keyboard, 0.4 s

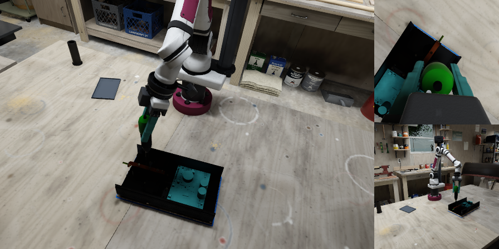R -77 476 425, -30 95 -8, -25 0 97, 37. Camera 1432, 6 72 69, 100 -8 0

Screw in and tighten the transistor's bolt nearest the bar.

> x17
